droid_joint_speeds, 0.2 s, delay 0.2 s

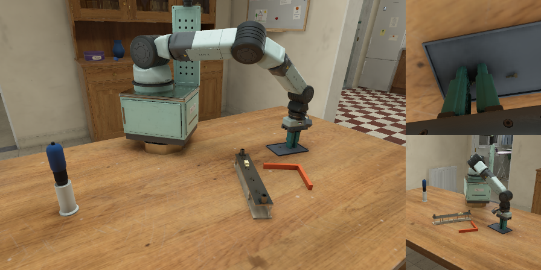R joints -76 79 46 75 -63 52 -75, -114 533 15, 0 0 -100, 54 -84 0, 13. Camera 911 387 472, -89 -21 -40, -24 97 2

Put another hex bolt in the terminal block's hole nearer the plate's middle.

[-0.01, -0.01, -0.02, 0.01, -0.02, -0.01, 0.03, 0.70]
